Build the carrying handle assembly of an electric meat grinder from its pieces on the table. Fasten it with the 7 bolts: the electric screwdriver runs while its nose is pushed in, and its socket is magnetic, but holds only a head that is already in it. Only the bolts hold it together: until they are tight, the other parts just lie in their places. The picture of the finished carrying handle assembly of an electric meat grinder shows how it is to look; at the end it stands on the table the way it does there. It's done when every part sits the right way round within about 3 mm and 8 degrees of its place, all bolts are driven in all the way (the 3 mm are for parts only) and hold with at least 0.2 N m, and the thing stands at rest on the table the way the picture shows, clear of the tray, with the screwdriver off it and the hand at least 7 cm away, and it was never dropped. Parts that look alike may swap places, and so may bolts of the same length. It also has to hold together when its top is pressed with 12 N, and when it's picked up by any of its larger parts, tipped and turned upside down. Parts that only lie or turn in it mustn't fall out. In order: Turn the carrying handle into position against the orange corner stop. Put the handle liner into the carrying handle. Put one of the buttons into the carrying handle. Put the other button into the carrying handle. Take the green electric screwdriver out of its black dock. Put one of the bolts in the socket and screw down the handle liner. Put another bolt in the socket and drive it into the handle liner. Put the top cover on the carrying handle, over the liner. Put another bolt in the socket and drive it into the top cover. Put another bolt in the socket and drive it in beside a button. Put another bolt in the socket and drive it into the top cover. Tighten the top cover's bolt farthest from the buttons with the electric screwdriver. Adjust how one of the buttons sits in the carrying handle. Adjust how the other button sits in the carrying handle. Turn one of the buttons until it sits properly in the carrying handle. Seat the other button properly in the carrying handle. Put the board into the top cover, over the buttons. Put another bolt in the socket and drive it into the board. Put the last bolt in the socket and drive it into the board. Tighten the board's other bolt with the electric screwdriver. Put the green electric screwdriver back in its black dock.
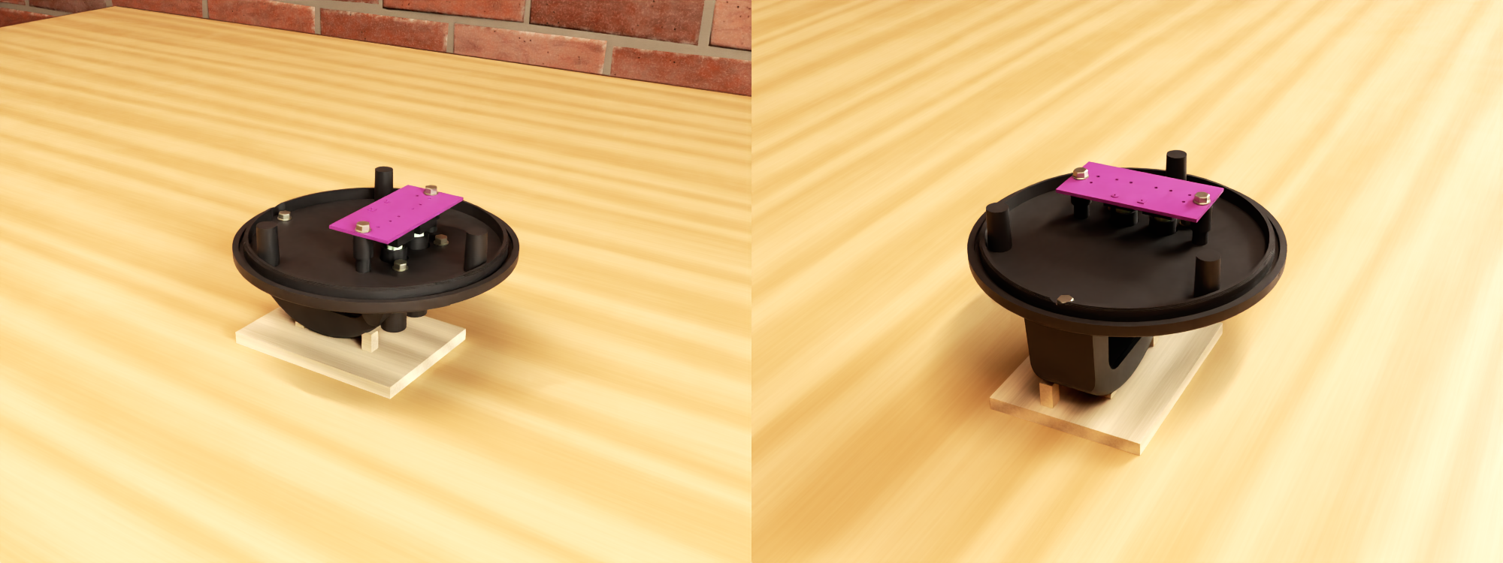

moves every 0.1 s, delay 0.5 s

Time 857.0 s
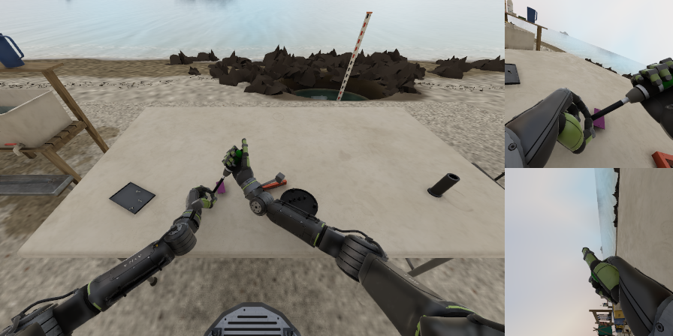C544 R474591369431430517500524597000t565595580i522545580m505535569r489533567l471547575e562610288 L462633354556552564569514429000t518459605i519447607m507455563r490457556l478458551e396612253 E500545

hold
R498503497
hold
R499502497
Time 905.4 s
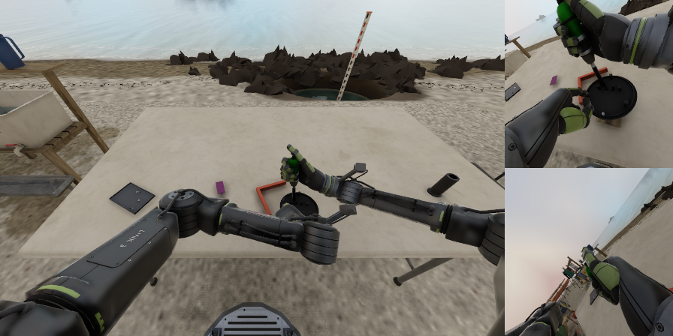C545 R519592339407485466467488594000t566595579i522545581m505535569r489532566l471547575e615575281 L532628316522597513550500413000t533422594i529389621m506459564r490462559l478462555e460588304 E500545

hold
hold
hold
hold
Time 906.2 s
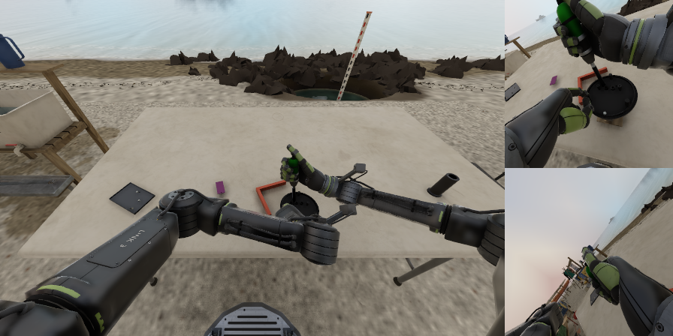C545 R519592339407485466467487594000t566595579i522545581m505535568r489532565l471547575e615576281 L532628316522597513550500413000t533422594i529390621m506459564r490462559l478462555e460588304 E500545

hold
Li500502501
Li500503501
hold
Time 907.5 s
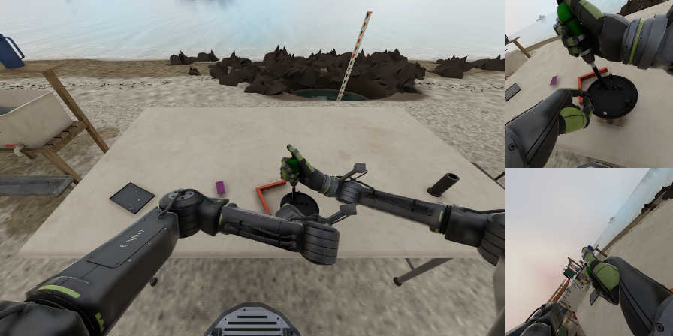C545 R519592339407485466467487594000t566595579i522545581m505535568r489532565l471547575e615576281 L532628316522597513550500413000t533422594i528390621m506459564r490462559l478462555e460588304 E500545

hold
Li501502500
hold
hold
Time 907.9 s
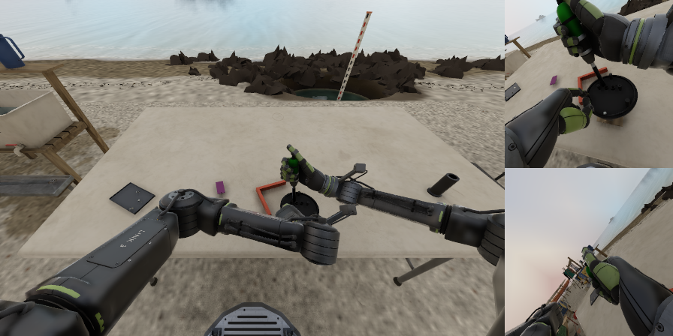C545 R519592339407485466467487594000t566595579i522545581m505535568r489532565l471547575e615576281 L532628316522597513550500413000t533422594i528390621m506459564r490462559l478462555e460588304 E500545

Li500503501
hold
hold
hold
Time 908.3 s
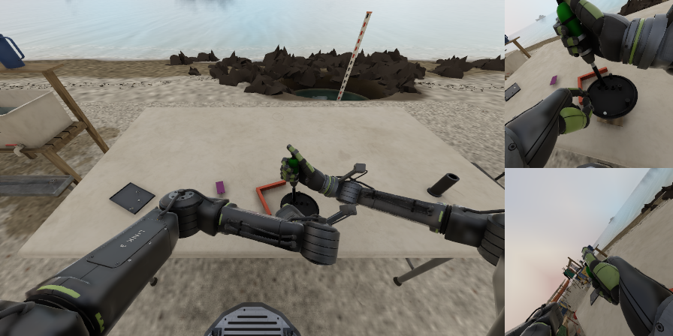C545 R519592339407485466467487594000t566595579i522545581m505535568r489532565l471547575e615576281 L532628316522597513550500413000t533422594i529390621m506459564r490462559l478462555e460588304 E500545

Li500503501
R500499499
R499498499 Li500502502
R499497499
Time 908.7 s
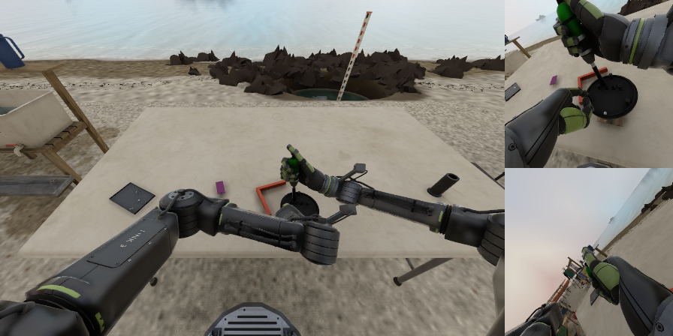C545 R519592339407485466467487594000t566595579i522545581m505535568r489532565l471547575e615576281 L532628316522597513550500413000t533422594i529391621m506459564r490462559l478462555e460588304 E500545

Li500501501
Li500501500
Li500502500
Li499500500
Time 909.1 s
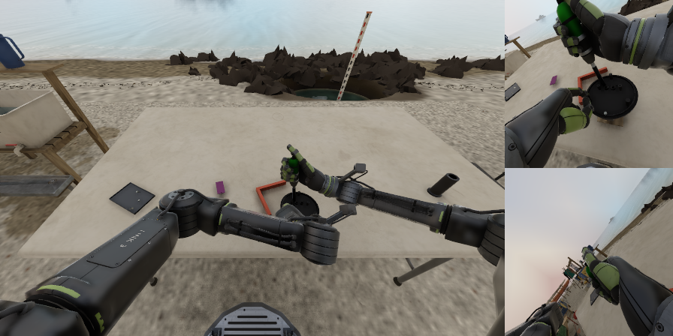C545 R519592339407485466467488594000t566595579i522545580m505535568r489532565l471547575e615575281 L532628316522597513550500413000t533422594i529391622m506459564r490462559l478462555e460588304 E500545

Li499500500
Li500499500
hold
hold
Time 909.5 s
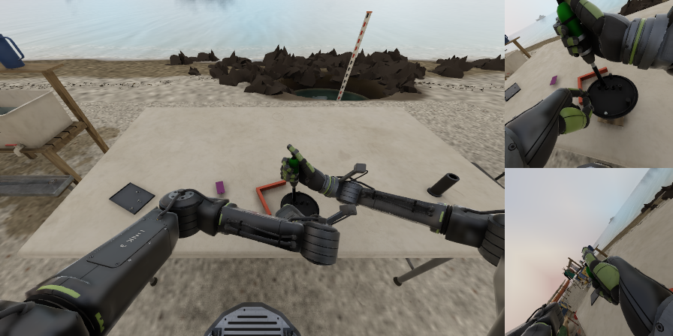C545 R519592339407485466467487594000t566595579i522545580m505535568r489532565l471547575e615576280 L532628316522597513550500413000t533422594i529391622m506459564r490462559l478462555e460588304 E500545

hold
hold
hold
hold
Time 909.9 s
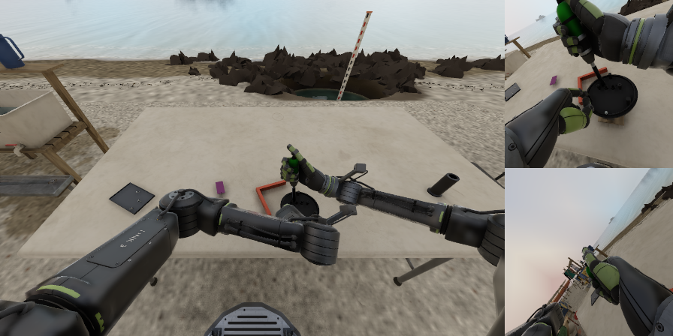C545 R519592339407484466467487594000t566595579i522545580m505535568r489532565l471547575e615576280 L532628315522597513550500413000t533422594i529390622m506459564r490462559l478462555e460588304 E500545

hold
hold
hold
hold
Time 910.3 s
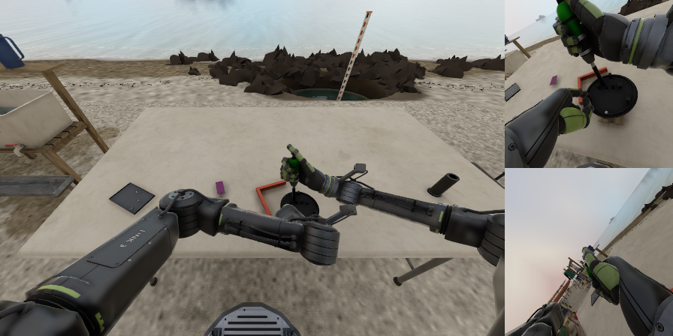C545 R519592339407484466467487594000t566595579i522545580m505535568r489532565l471547575e615576281 L532628316522597513550500413000t533422594i529390622m506459564r490462559l478462555e460588304 E500545

hold
Li500499499
hold
Li500500499
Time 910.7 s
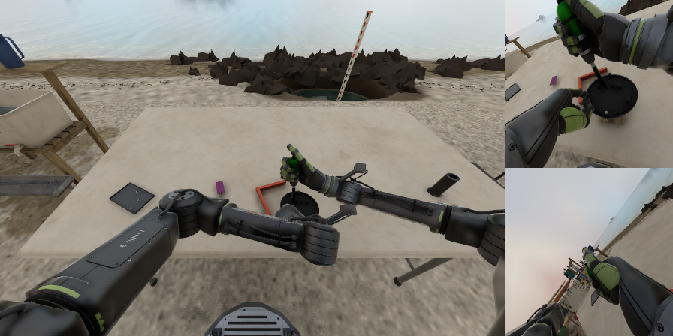C545 R519592339407484466467487594000t566595579i522545580m505535568r489532565l471547575e615576281 L532628316522597513550500413000t533422594i529390622m506459564r490462559l478462555e460588304 E500545

Li500501500
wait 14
Li500501501
hold
hold
hold
hold
hold
hold
hold
Li501501500
hold
hold
hold
hold
hold
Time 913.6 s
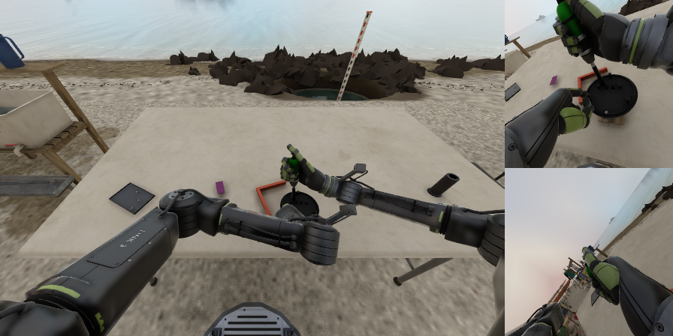C545 R519592339407484466467487594000t566595579i522545580m505535568r489532565l471547575e615576281 L532628316522597513550500413000t533422594i529390621m506459564r490462559l478462555e460588304 E500545

hold
hold
Li499500500
hold
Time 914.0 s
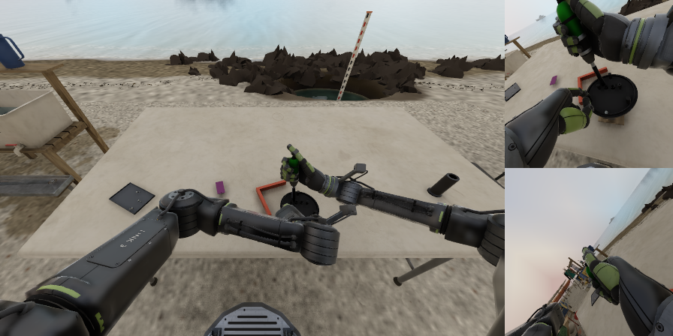C545 R519592339407484466467487594000t566595579i522545580m505535568r489532565l471547575e615576281 L532628316522597513550500413000t533422594i529390621m506459564r490462559l478462555e460588304 E500545

hold
hold
hold
hold
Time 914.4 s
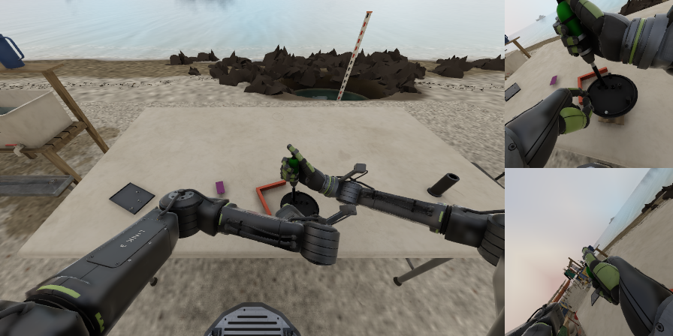C545 R519592339407484466467487594000t566595579i522545580m505535568r489532565l471547575e615576281 L532628316522597513550500413000t533422594i529390621m506459564r490462559l478462555e460588304 E500545

hold
hold
hold
hold
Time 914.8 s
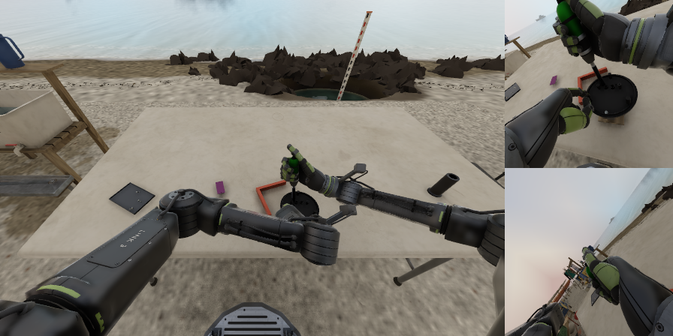C545 R519592339407484466467487594000t566595579i522545580m505535568r489532565l471547575e615576281 L532628316522597513550500413000t533422594i528390621m506459564r490462559l478462555e460588304 E500545

hold
hold
hold
hold
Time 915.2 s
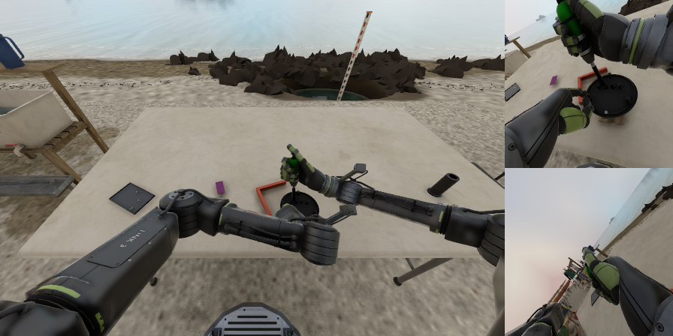C545 R519592339407484466467487594000t566595579i522545580m505535568r489532565l471547575e615576281 L532628316522597513550500413000t533422594i528390621m506459564r490462559l478462555e460588304 E500545

hold
hold
hold
hold
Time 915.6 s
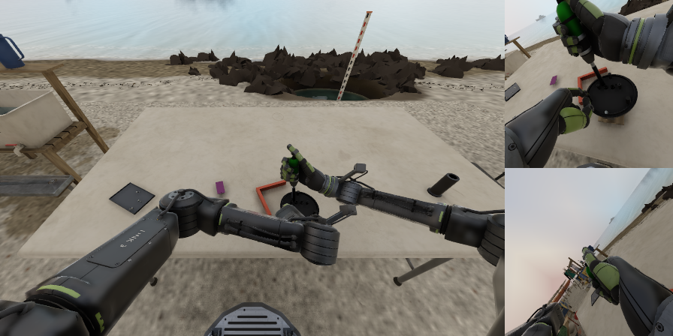C545 R519592339407484465467487594000t566595579i522545580m505535568r489532565l471547575e615576281 L532628316522597513550500413000t533422594i528390621m506459564r490462559l478462555e460588304 E500545

hold
hold
hold
hold
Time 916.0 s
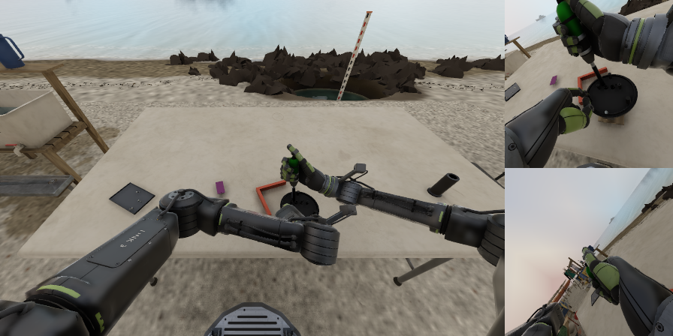C545 R519592339407484465467487594000t566595579i522545580m505535568r489532565l471547575e615576281 L532628316522597513550500413000t533422594i528390621m506459564r490462559l478462555e460588304 E500545

hold
hold
hold
hold
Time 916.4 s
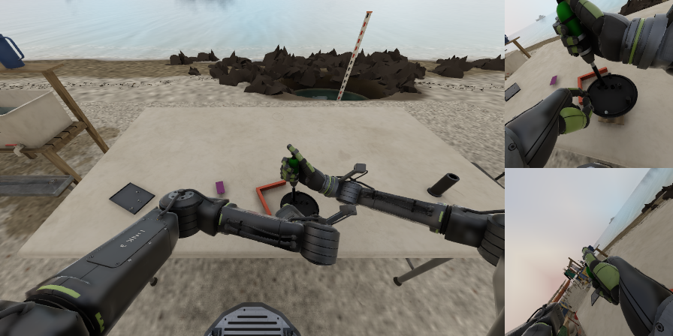C545 R519592339407484466467487594000t566595579i522545580m505535568r489532565l471547575e615576281 L532628316522597513550500413000t533422594i528390621m506459564r490462559l478462555e460588304 E500545

hold
hold
hold
L499495499
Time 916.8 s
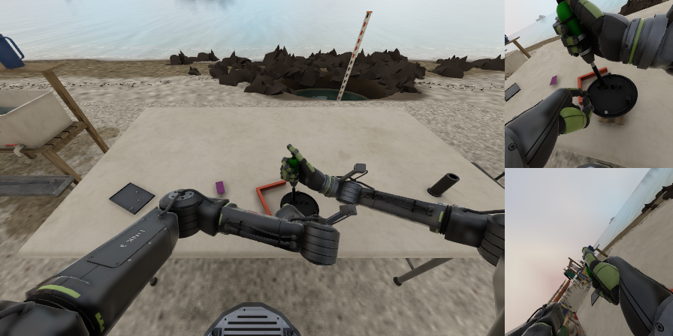C545 R519592339407484466467487594000t566595579i522545580m505535568r489532565l471547575e615576281 L532628316522597513550500413000t533422594i528390621m506459564r490462559l478462555e460588304 E500545

L500491499500501500500
R499499499 L504490499500507500500i501500500
L509492497500514500500
L512497497500518500500
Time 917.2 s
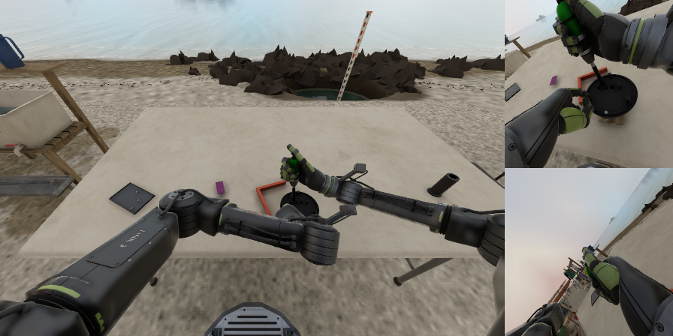C545 R519592339407484466467487594000t566595579i522545580m505535568r489532565l471547575e615576281 L532628316522597513550500413000t533422594i528390621m506459564r490462559l478462555e460588304 E500545

L513502498500519500500
L509506498500513500500e496495503
L503510499500506499500
L500510499
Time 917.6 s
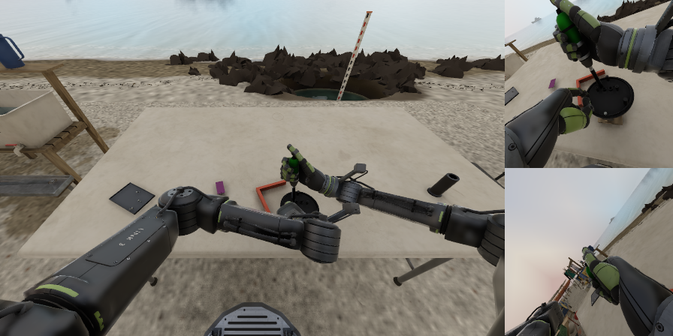C545 R519592339407484466467487594000t566595579i522545580m505535568r489532565l471547575e615576281 L534625315523597510541500409000t533422594i529390621m506459564r490462559l478462555e460586305 E500545

L499509498e500510495
R499498498 L499506498e501513494
R499497498 L499505498
R499494499 Li499501501
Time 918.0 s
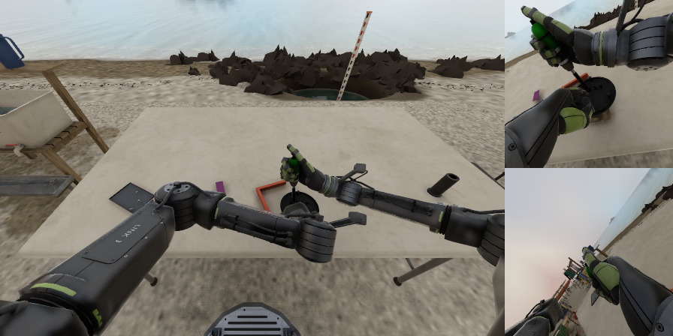C545 R519592339407484466467487594000t566595579i522545580m505535568r489532565l471547575e615576281 L538628315525597506522500403000t533422594i529390621m506459564r490462559l478462555e458584306 E500545

R499491500 L499503499e501505497
R498485500 Li498503502
R498482499m500500499
R505484501501504499500 L499501499
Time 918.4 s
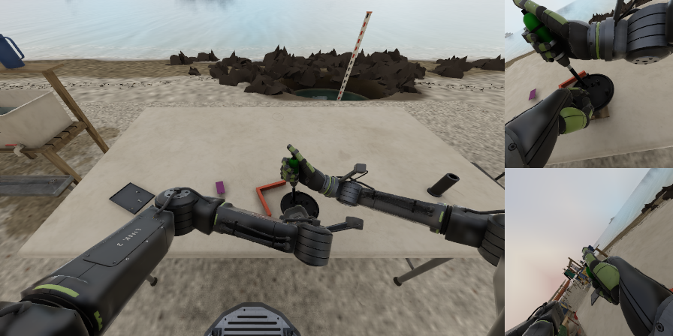C545 R519592338407485465467487594000t565595579i522545580m505535568r489532565l471547575e615576280 L538631314525597507522501403000t533422594i530388620m506459564r490462559l478462555e457588304 E500545

R515484504501509500500 L499498500i498503501
R527486507501516501500 L499488501
R538488509502522502500 L497476501i498503501e501485507
R544490510502526502500 L489469500500500500500i500502500
